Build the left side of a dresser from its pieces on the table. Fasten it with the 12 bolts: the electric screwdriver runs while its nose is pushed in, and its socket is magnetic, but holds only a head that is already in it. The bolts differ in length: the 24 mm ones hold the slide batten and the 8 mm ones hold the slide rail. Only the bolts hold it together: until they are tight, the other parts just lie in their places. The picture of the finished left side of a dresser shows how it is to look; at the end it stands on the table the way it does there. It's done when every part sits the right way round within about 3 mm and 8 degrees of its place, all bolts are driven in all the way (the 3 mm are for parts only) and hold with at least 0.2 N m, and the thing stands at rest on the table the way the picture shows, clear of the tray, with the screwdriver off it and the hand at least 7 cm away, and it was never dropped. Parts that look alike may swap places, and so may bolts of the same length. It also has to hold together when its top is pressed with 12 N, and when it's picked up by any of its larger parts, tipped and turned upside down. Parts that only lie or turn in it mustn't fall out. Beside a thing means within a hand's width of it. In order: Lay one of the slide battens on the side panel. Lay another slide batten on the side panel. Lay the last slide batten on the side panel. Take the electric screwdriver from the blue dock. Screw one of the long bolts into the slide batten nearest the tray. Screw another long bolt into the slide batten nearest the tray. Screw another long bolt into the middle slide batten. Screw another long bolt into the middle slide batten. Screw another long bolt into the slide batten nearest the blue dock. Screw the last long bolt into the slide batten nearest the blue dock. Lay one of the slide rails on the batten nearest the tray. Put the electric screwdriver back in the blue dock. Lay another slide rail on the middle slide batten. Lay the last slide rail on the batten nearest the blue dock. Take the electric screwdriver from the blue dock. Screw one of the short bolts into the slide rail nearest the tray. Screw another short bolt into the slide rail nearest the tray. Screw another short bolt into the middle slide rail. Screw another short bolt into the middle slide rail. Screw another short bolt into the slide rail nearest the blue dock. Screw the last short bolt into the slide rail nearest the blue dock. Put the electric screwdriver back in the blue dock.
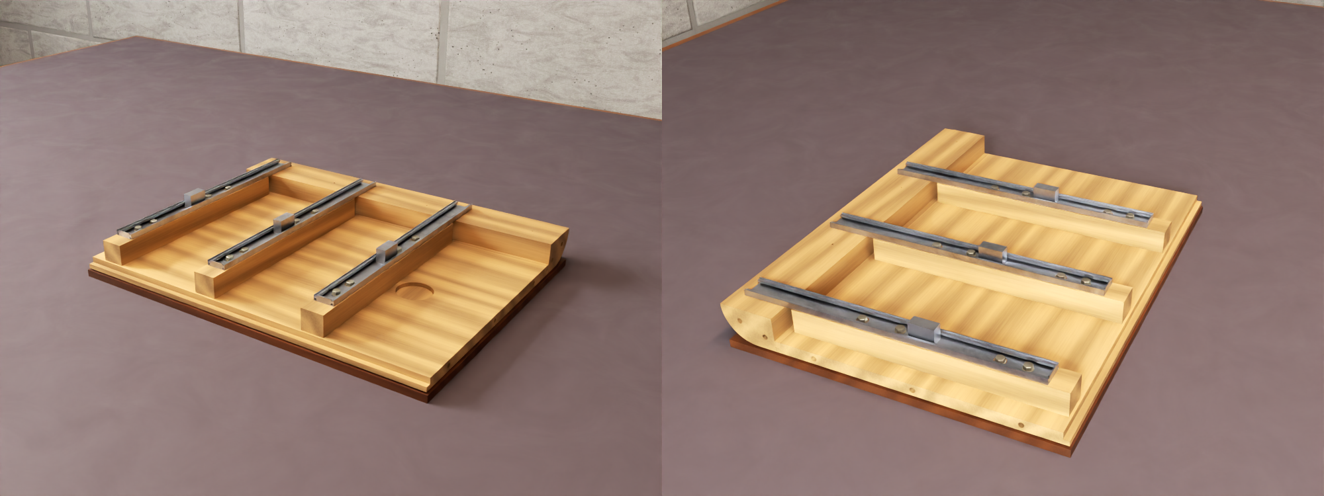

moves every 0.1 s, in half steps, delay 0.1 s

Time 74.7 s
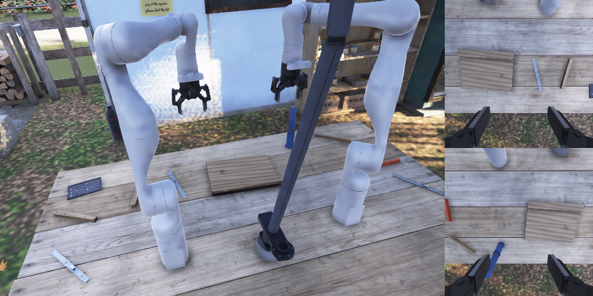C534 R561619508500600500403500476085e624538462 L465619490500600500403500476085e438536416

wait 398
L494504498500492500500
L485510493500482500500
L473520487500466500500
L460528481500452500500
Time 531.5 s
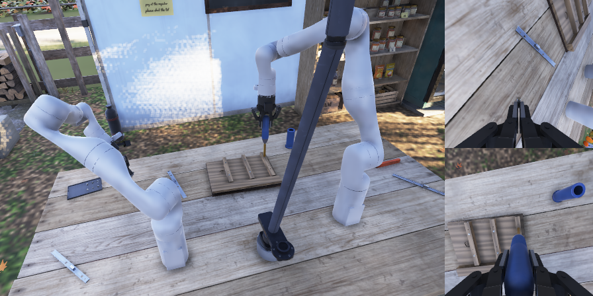C534 R541655522501600500600499506032e595543475 L393687482555581479563443447002e363588430

L605494512528528471500
L607496513530526472500
L607500513532524472500
L605502512534524473500
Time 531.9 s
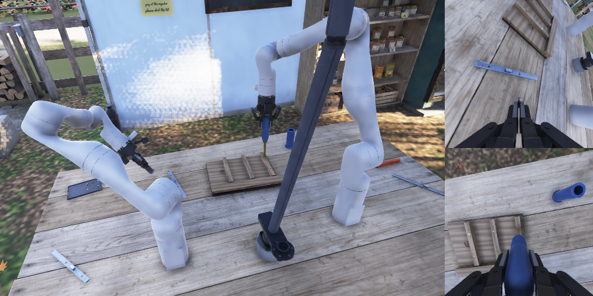C534 R541655522501600500600499506032e595543475 L416686485566573482538447424002e360593428

R501512498 L605502514533522475500e476552503
L607504515533522475500
L607506515535522475500
L607508513536520473500
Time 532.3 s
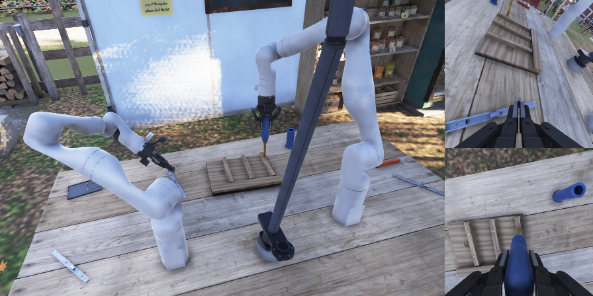C534 R541655522501600500600499506032e595543475 L439686488576563486514463408002e356605431

L606508510536518473500
L599508510535518475500
R500512500 L593508512534516479500
L572508512526512483500
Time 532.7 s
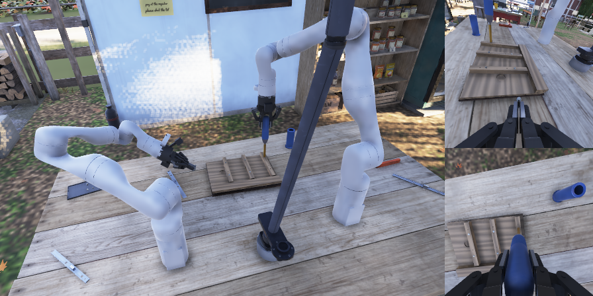C534 R541656522501600500600499506032e594543475 L462688490585552489495488401002e354621437

L545506510518508489500
L521504507510504495500
L508502502503500497500
hold
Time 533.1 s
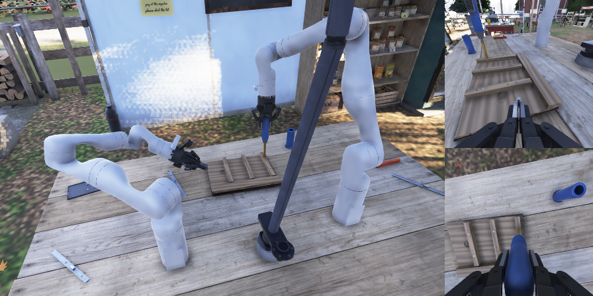C534 R541656522501600500600499506032e594543475 L470689492588547490489500401002e355627440

R503510499
hold
hold
R500512500
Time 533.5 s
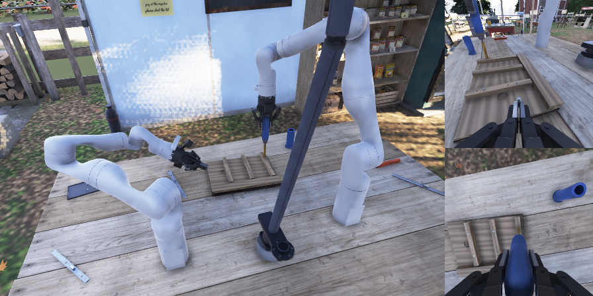C534 R541656522501600500600499506032e595543475 L470689492588547491490500401002e355627439

hold
hold
hold
R501512498
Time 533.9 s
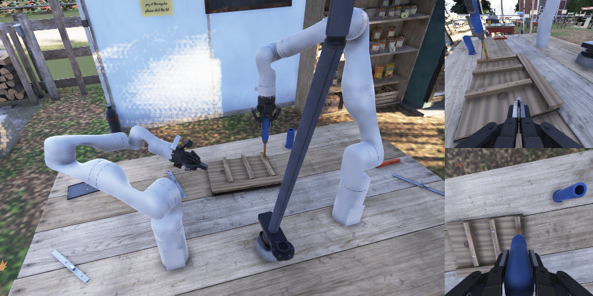C534 R541656522501600500600499506032e594543475 L470689492588547491490500401002e355627439

hold
hold
hold
hold
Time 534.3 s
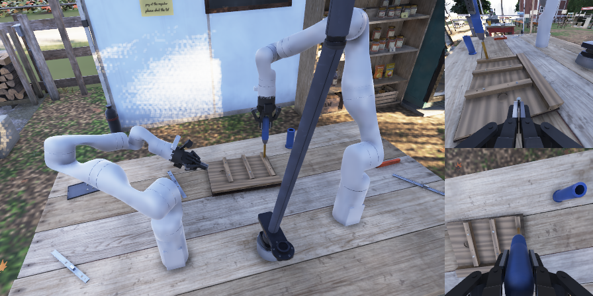C534 R541656522501600500600499506032e594543475 L470689492588547491490500401002e355627439

hold
hold
hold
hold
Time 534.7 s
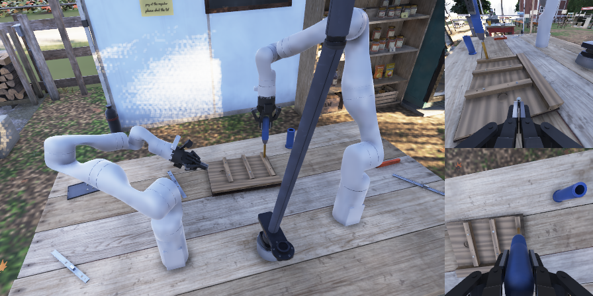C534 R541656522501600500600499507032e595543475 L470689492588547491490500401002e355627439

hold
hold
hold
hold
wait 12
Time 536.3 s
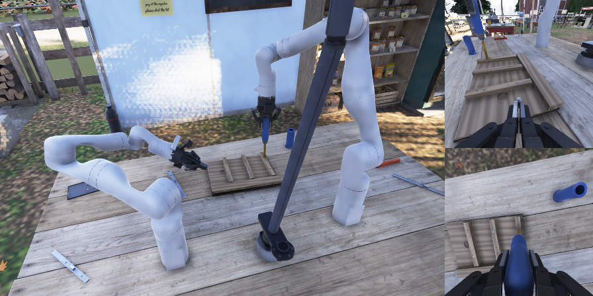C534 R541656522501600500600499506032e594543475 L470689492588547491490500401002e355627439

hold
hold
hold
hold
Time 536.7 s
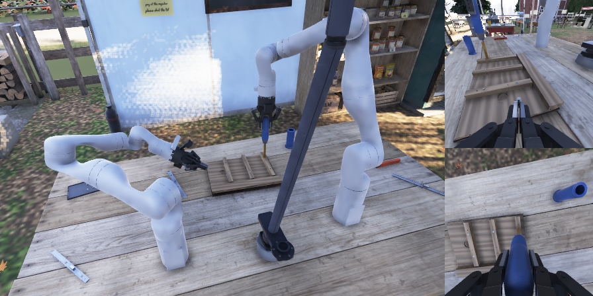C534 R541656522501600500600499506032e594543475 L470689492588547491490500401002e355627439

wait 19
R503504499
R503490499
R503472497
R501446498
R498428499
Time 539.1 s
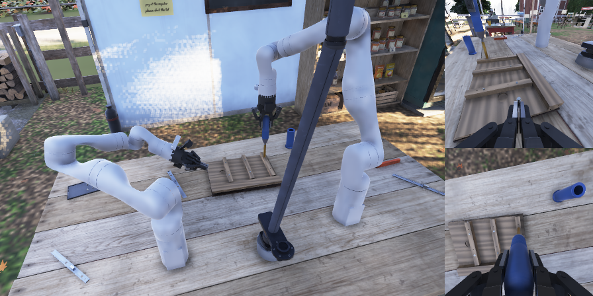C534 R542653521501600500600499506032e596541473 L470689492588547491490499401002e355627439

R500440500
R500464500
R499482502
R500494500
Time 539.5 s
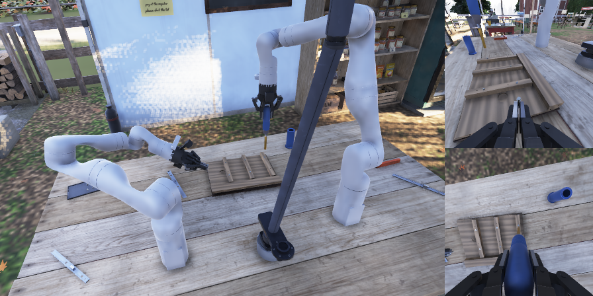C534 R542642521501600500600499506032e597540470 L470689492588547491490499401002e355627439

hold
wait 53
R490494497500502500500
R478490491
R454482479500504500500
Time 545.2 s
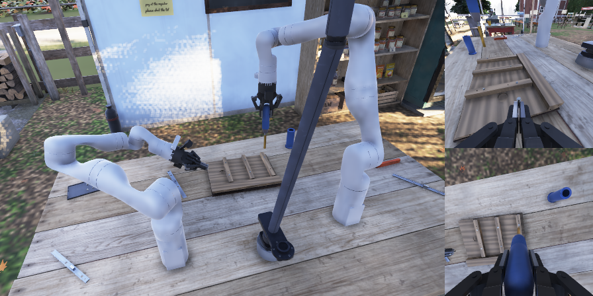C534 R539641521500600500600500505032e596540470 L470689492588547491490499401002e355627439

R438474472500508500500
R421468465500510500500
R415468465500512500500
R411472462500512500500
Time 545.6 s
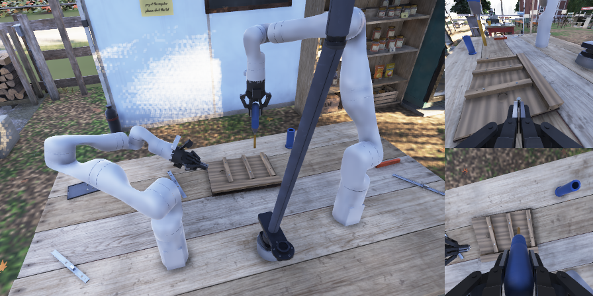C534 R521634513501600500600499496032e587542471 L470689492588547490490499401002e355627439

R412476460500510500500
R411480457500510500500
R412484460500512500500e443524509
R410486461499512502500
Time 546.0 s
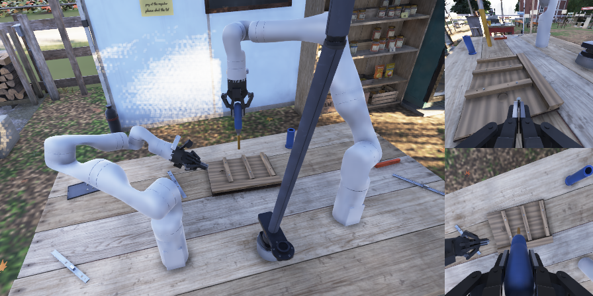C534 R504630505501600500599499489032e575546472 L470689492588547490490499401002e355627439

R409488463499512502500
R405488462500510500500
R407492462502510501500
R413500462500510500500
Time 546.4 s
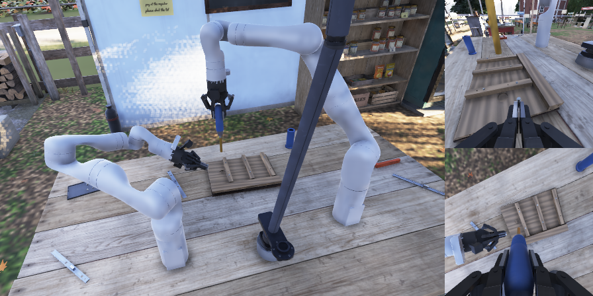C534 R484628497501600500598499480032e558554472 L470689492588547490490499401002e355627439

R427504466500510500500
R452514479
R478520489501502503500
R494514498
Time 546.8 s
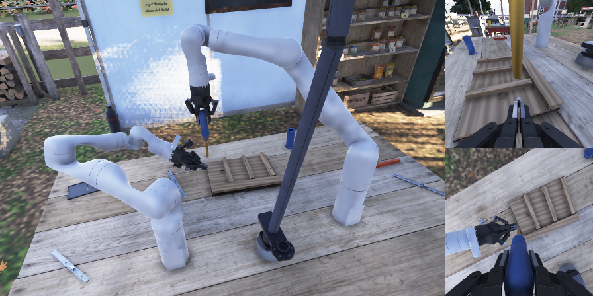C534 R473631491501600500597499476032e547561470 L470689492588547491490500401002e355627439

hold
hold
hold
hold
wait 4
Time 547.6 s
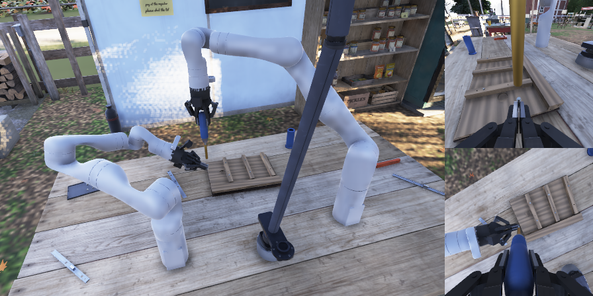C534 R473632492500600501597500476032e548560470 L470689492588547491490499401002e355627439

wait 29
R500506500
R501518498
R503526499
R501526498
R501520498
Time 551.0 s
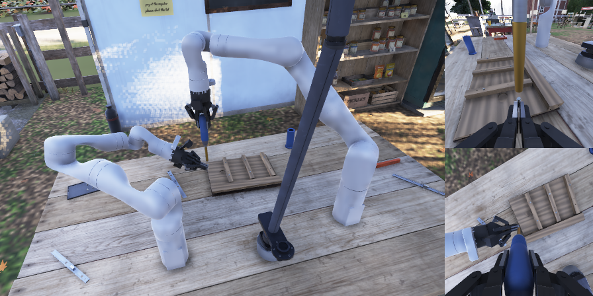C534 R474636491501600500597500476032e549560470 L470689492588547491490500401002e355627439

R501516498
R500510500
R500508500
R500506500500504500500
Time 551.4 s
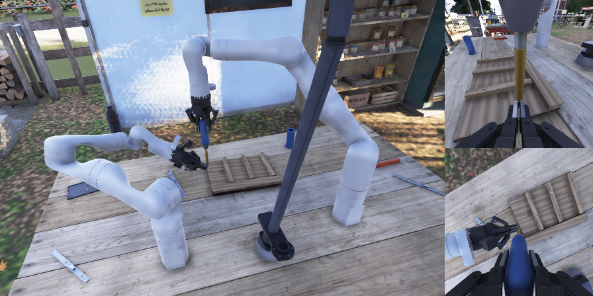C534 R473640491500600501597500476032e549560470 L470689492588547491490499401002e355627439

R502502501500508500500
hold
R500500500500496500500
R500500500500492500500
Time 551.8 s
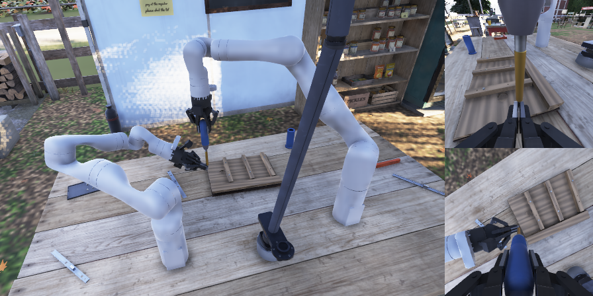C534 R474640491500600501596500473032e549559470 L470689492588547491490499401002e355627439

L500498500
hold
hold
hold
hold
R500502500
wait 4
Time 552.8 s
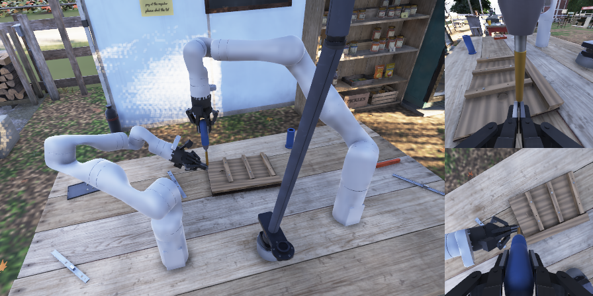C534 R474640491500600501597500476032e549559470 L470689492588547491490499401002e355627439

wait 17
R499500502500502500500
R499500502500506500500
hold
R500502500500496500500
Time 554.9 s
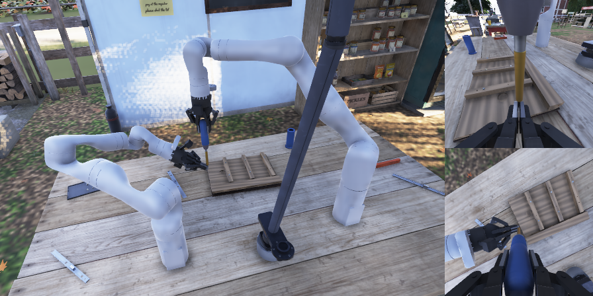C534 R474640491500600500596500473032e549560470 L470689492588547491490499401002e355627439

R500502500500494500500
R500502500500496500500
hold
hold
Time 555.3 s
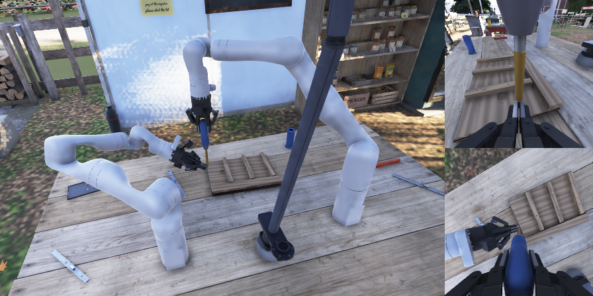C534 R474640491500600500597500476032e549560471 L470689492588547491490499401002e355627439

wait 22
R502500501
hold
R504500501500502500500
R501500503501508498500
hold
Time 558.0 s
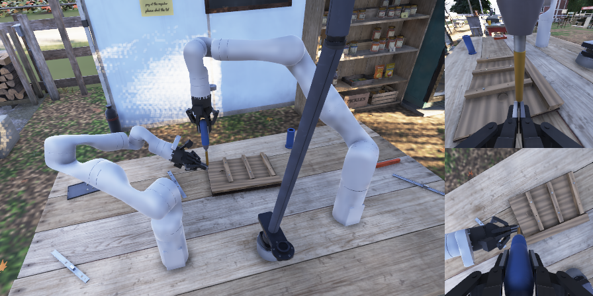C534 R474640491500600500597500475032e550559471 L470689492588547491490499401002e355627439

R500500500500498500500
R502500501500492500500
R500496500
hold
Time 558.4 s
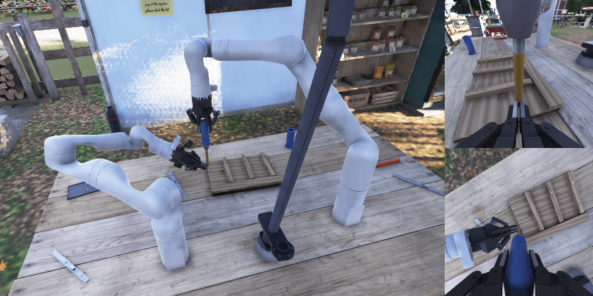C534 R474641492500600500597500476032e550560471 L470689492588547491490500401002e355627439

hold
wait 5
R502498501501500498500
hold
hold
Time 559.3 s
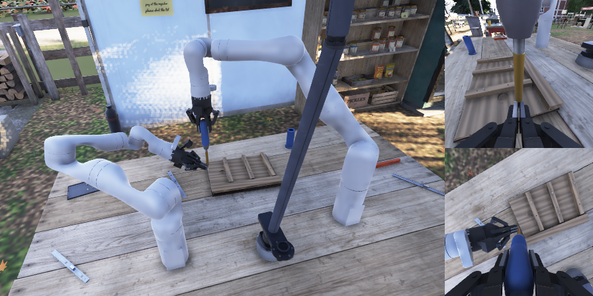C534 R474641491500600500597500476032e550559471 L470689492588547491490499401002e355627439

hold
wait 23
L500500500500500500514
L500500500500500500508
hold
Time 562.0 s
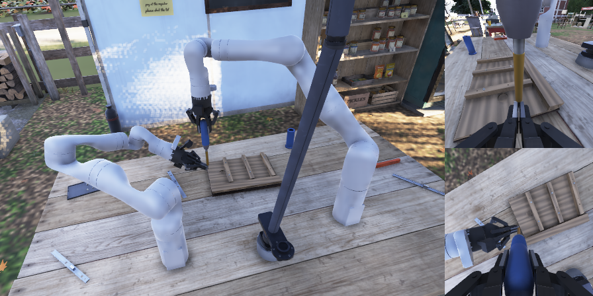C534 R474641492500600500597500476032e549560471 L470689492588547491490499401011e355627439

L500500500
hold
hold
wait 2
L497500501
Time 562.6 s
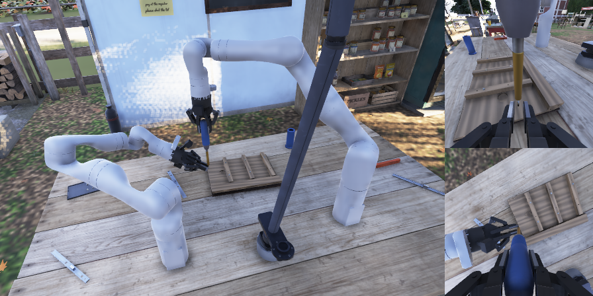C534 R474641491501600500597499476032e549560471 L470689492588547491490499401014e355627439

L485500502
L469500505
L448498507503502503500
L437498505510506509500
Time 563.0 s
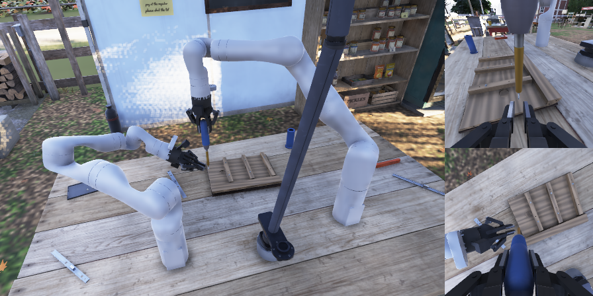C534 R474641491501600500597499476032e549560471 L464689492588547491489500401014e353627437

L436494503522514524500
L448492498530522537528
L459490496535528542500e525396501
R503498499 L464494493536532545500
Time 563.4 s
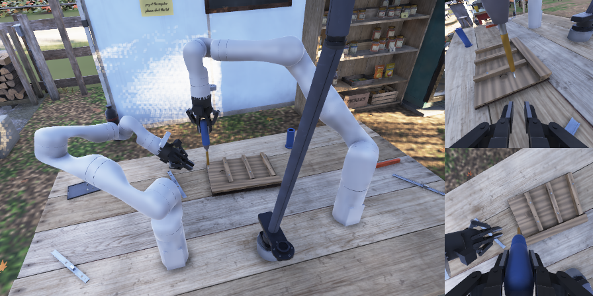C534 R474641491501600500597499476032e549560471 L452687492573568491474516405040e355611434

R515494500 L464494493534534546500
R532490504 L466494496529534547500
R559488506e562460503 L466496496527536546500
R580488506499500502500 L464496495524538545500
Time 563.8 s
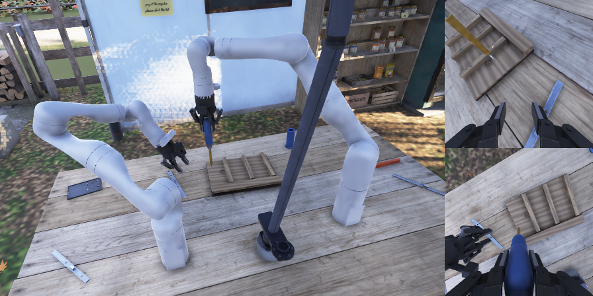C534 R481640492501600500597499476032e556555471 L444686491544590494444523421042e365589435

R592484506 L464496495519540546500
R599484506 L464502493517540547500
R603488507 L468514494513538544500e562448530
R604492510 L472530495509532537500
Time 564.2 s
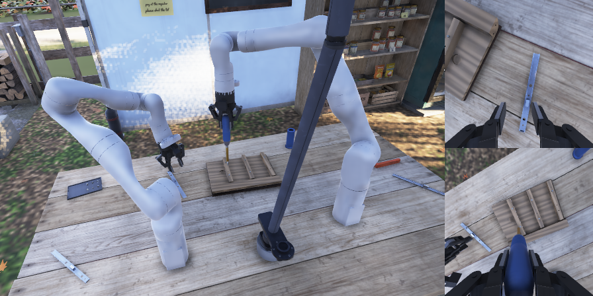C534 R502637494500600501597500476032e575544467 L437687490511599498418508444042e378575440

R603496512 L482548497505520523500
R603502512 L492556498503510511500
R603506512 L499548497
R602510509 L503530499499500502500
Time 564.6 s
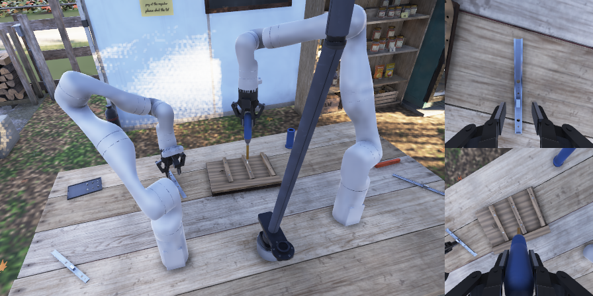C534 R524638496500600500597500476032e591537459 L434697489500600500412500452042e383576447

R598512508 L501514498
R591516510
R568526509
R544532507 L500500500
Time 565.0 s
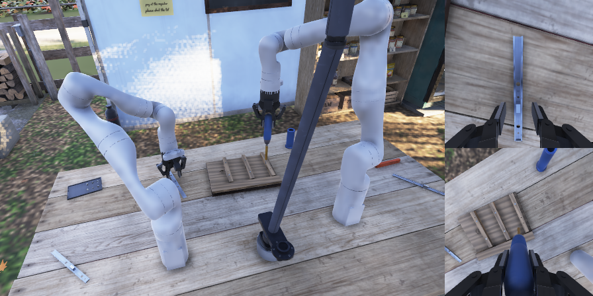C534 R543642498500600500597501476032e600534451 L434699489499600500412499452042e383577448

R520532502
R504526501
hold
R500502500
